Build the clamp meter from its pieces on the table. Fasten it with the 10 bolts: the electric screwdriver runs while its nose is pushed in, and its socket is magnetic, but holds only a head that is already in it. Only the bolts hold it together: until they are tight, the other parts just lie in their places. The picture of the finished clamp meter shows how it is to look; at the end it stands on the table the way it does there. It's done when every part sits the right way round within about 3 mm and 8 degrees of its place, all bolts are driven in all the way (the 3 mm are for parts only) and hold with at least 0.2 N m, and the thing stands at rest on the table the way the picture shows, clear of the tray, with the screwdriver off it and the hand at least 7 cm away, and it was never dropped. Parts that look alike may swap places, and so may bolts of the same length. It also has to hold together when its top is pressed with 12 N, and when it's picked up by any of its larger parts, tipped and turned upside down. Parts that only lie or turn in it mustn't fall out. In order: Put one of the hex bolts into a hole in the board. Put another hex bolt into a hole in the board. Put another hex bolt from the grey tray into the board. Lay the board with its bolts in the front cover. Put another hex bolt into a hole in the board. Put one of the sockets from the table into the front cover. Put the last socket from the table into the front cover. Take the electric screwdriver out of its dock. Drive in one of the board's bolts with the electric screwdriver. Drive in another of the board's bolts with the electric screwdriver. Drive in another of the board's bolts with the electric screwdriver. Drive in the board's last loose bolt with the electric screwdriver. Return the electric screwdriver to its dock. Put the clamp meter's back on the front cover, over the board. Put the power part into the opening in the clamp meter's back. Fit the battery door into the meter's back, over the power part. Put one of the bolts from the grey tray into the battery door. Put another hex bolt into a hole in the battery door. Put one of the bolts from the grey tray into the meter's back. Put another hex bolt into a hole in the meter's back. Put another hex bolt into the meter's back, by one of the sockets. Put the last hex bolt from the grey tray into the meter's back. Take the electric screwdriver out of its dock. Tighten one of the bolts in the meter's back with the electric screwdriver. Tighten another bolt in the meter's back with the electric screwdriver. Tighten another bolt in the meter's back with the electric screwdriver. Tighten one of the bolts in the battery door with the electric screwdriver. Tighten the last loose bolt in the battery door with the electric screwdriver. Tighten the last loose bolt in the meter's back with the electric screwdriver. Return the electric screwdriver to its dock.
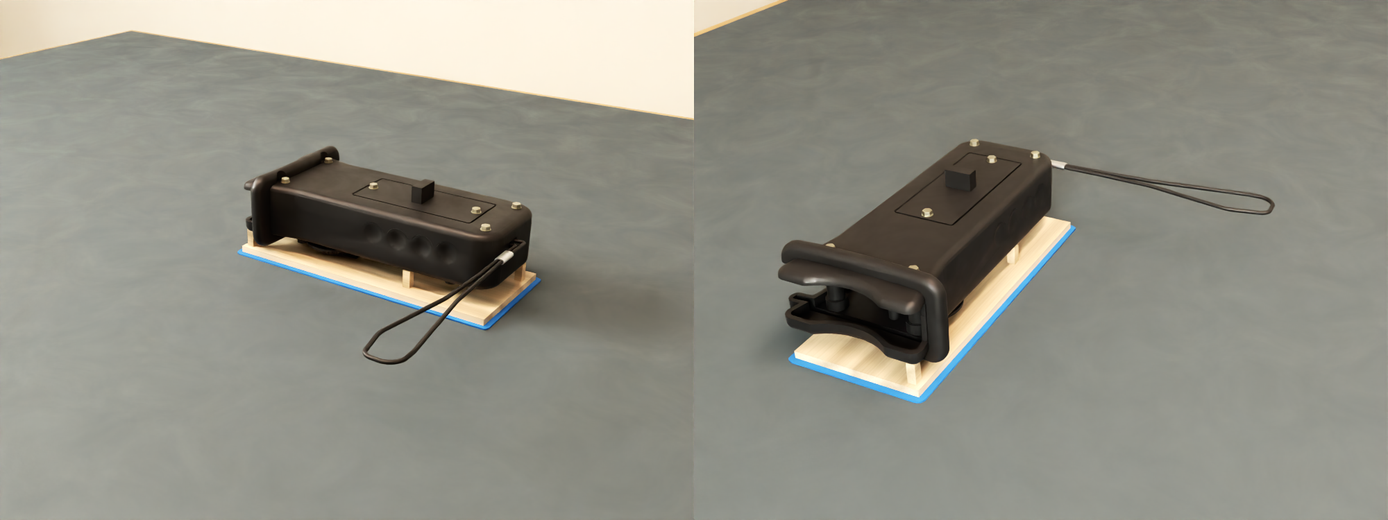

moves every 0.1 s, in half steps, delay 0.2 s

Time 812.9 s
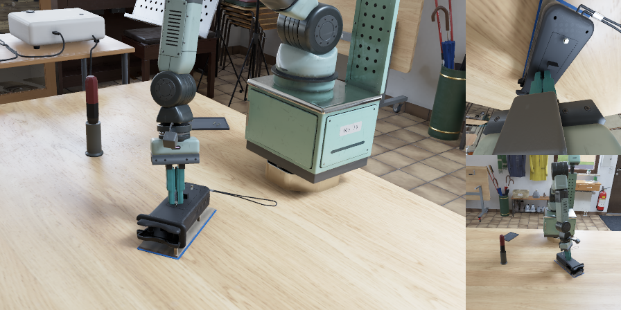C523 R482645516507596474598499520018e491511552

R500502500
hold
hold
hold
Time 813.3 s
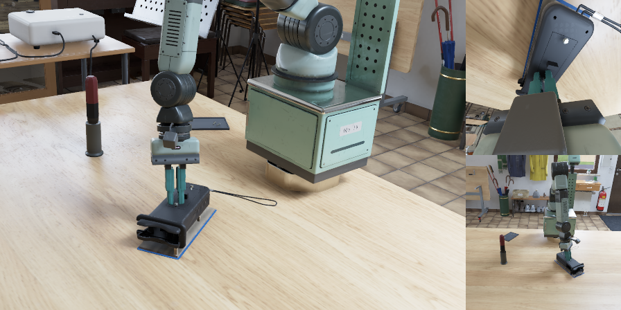C523 R481645515506596474598499520010e491511552

hold
hold
hold
hold
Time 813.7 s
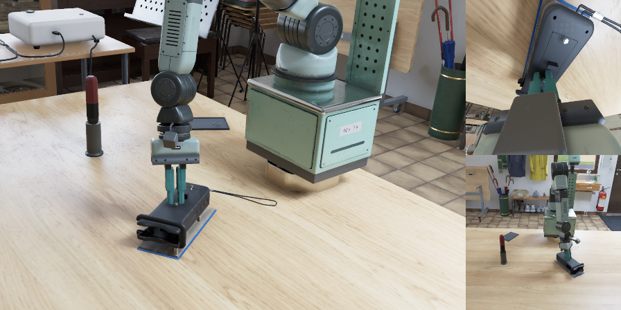C523 R481645515506596474598499520010e491511553

hold
hold
hold
hold
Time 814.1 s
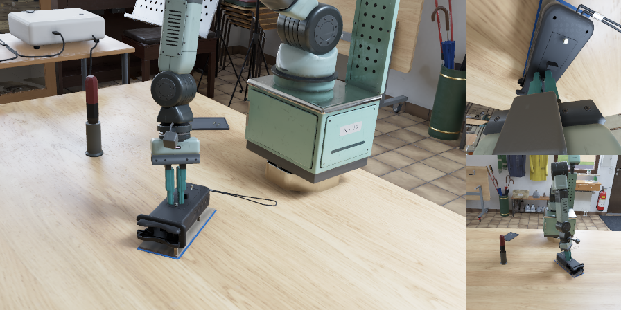C523 R481645515506596474598499520010e491511553

hold
hold
hold
hold
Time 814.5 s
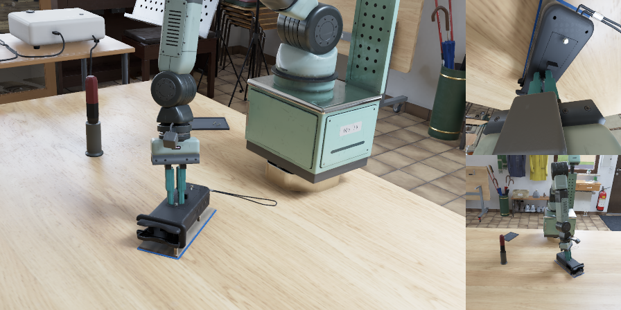C523 R481645515506596474598499520010e491511553

hold
hold
hold
hold
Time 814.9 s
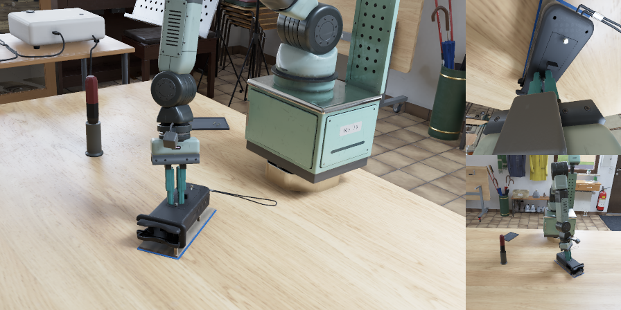C523 R481645515506596474598499520010e491511553

hold
hold
hold
hold
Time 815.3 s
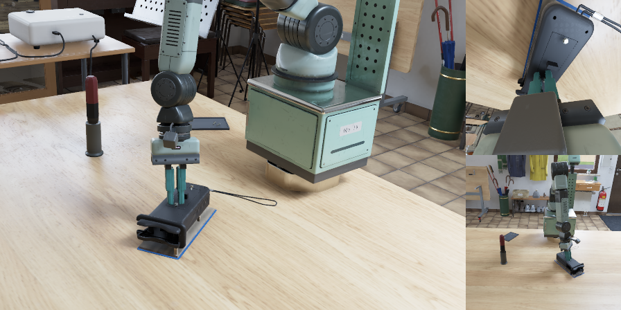C523 R481645515506596474598499520010e491511553

hold
hold
hold
hold
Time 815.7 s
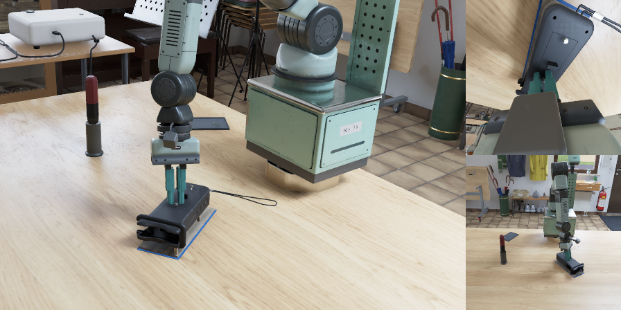C523 R481645515506596474598499520010e491511553

hold
hold
hold
hold
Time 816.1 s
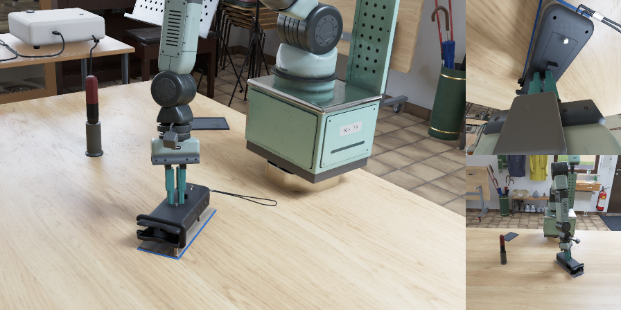C523 R481645515506596474598499520010e491511553

hold
hold
hold
hold
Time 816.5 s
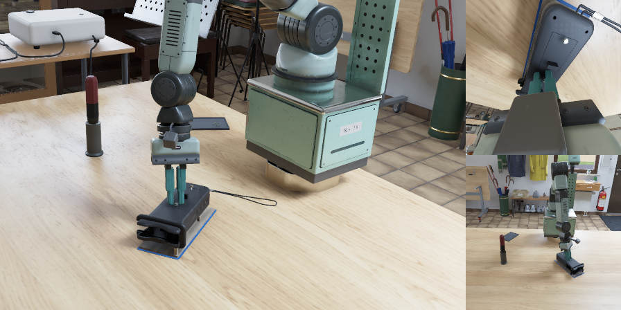C523 R481645515506596474598499520010e491511553

hold
hold
hold
hold
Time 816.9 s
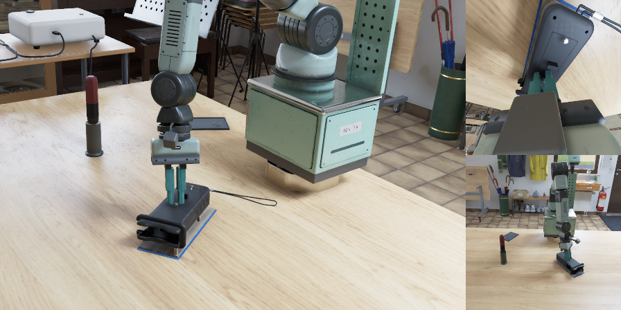C523 R481645515506596474598499520010e491511553

hold
hold
hold
hold
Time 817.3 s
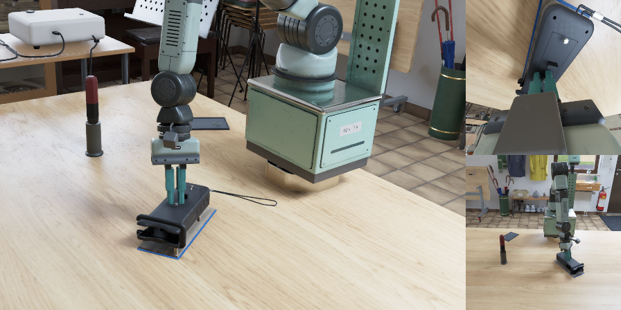C523 R481645515506596474598499520010e491511553

hold
hold
hold
hold
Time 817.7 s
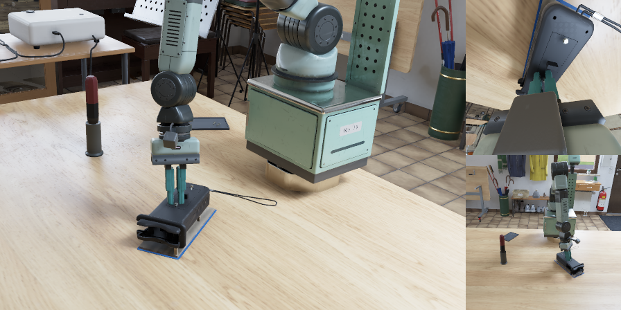C523 R481645515506596474598499520010e491511553

hold
hold
hold
hold
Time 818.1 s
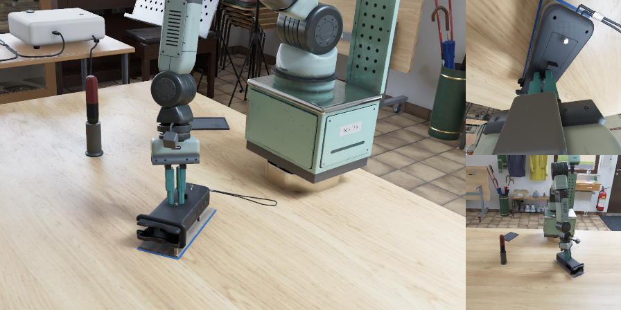C523 R481645515506596474598499520010e491511553

hold
hold
hold
hold
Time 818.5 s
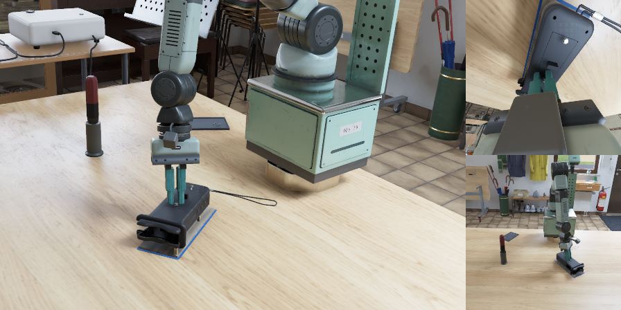C523 R481645516506596474598499520010e491511553

hold
hold
hold
hold
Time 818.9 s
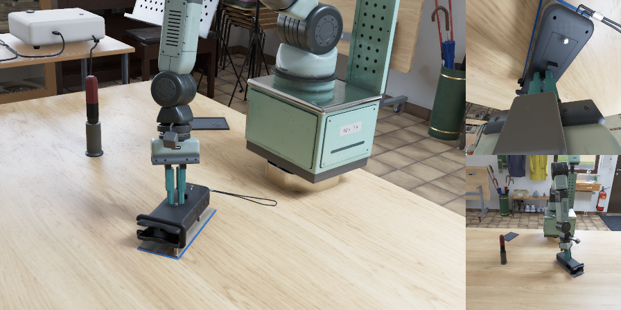C523 R481645516506596474598499520010e491511553

hold
hold
hold
hold
